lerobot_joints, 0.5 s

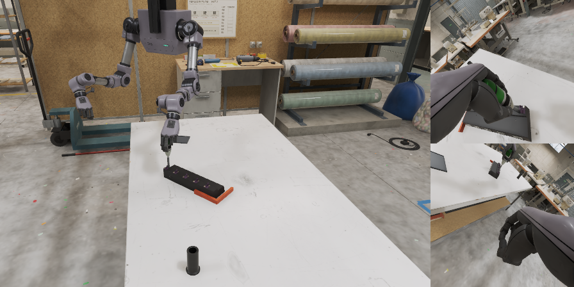R joints 13 8 94 40 -87 -55, 503 -228 142, 0 0 -100, 49 87 0, 0, tips 16 41 108, 21 50 109, 5 44 70, -11 40 62, -27 38 56. L joints 27 14 70 6 -60 16, 630 407 167, 3 -5 -100, -95 -32 -1, 28, tips 15 -21 124, 22 -63 125, 5 -64 124, -12 -43 56, -28 -40 51. Torso joints 563. Base. Camera 1670 1159 831, -81 -38 -45, -44 90 2
{"right_j1.pos": 13.5, "right_j2.pos": 8.3, "right_j3.pos": 94.4, "right_j4.pos": 39.9, "right_j5.pos": -87.2, "right_j6.pos": -55.4, "right_grip.pos": 0, "right_thumb_x.pos": 15.5, "right_thumb_y.pos": 41.3, "right_thumb_z.pos": 108.0, "right_index_x.pos": 21.1, "right_index_y.pos": 49.8, "right_index_z.pos": 109.1, "right_middle_x.pos": 5.0, "right_middle_y.pos": 44.1, "right_middle_z.pos": 69.8, "right_ring_x.pos": -11.4, "right_ring_y.pos": 40.4, "right_ring_z.pos": 61.9, "right_little_x.pos": -27.2, "right_little_y.pos": 38.2, "right_little_z.pos": 56.4, "left_j1.pos": 26.9, "left_j2.pos": 13.7, "left_j3.pos": 70.2, "left_j4.pos": 5.6, "left_j5.pos": -60.4, "left_j6.pos": 16.3, "left_grip.pos": 29, "left_thumb_x.pos": 15.1, "left_thumb_y.pos": -20.7, "left_thumb_z.pos": 124.0, "left_index_x.pos": 21.9, "left_index_y.pos": -62.9, "left_index_z.pos": 124.8, "left_middle_x.pos": 5.0, "left_middle_y.pos": -64.2, "left_middle_z.pos": 124.2, "left_ring_x.pos": -11.8, "left_ring_y.pos": -42.8, "left_ring_z.pos": 55.8, "left_little_x.pos": -27.7, "left_little_y.pos": -39.8, "left_little_z.pos": 51.0, "t1.pos": 562.9, "forward.pos": 0.0, "left.pos": 0.0, "turn_left.pos": 0.0}

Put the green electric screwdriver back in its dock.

{"right_j1.pos": 13.5, "right_j2.pos": 8.3, "right_j3.pos": 94.4, "right_j4.pos": 39.9, "right_j5.pos": -87.2, "right_j6.pos": -55.4, "right_grip.pos": 0, "right_thumb_x.pos": 16.2, "right_thumb_y.pos": 42.4, "right_thumb_z.pos": 107.2, "right_index_x.pos": 21.1, "right_index_y.pos": 49.2, "right_index_z.pos": 108.1, "right_middle_x.pos": 5.0, "right_middle_y.pos": 44.1, "right_middle_z.pos": 69.9, "right_ring_x.pos": -11.5, "right_ring_y.pos": 40.4, "right_ring_z.pos": 61.9, "right_little_x.pos": -27.2, "right_little_y.pos": 38.1, "right_little_z.pos": 56.5, "left_j1.pos": 27.9, "left_j2.pos": 16.7, "left_j3.pos": 69.1, "left_j4.pos": 13.3, "left_j5.pos": -61.2, "left_j6.pos": 15.5, "left_grip.pos": 13, "left_thumb_x.pos": 15.1, "left_thumb_y.pos": -51.2, "left_thumb_z.pos": 114.5, "left_index_x.pos": 21.9, "left_index_y.pos": -48.8, "left_index_z.pos": 120.1, "left_middle_x.pos": 4.0, "left_middle_y.pos": -49.2, "left_middle_z.pos": 118.2, "left_ring_x.pos": -11.6, "left_ring_y.pos": -42.7, "left_ring_z.pos": 55.6, "left_little_x.pos": -27.5, "left_little_y.pos": -39.9, "left_little_z.pos": 50.9, "t1.pos": 562.8, "forward.pos": 0.0, "left.pos": 0.0, "turn_left.pos": 0.0}
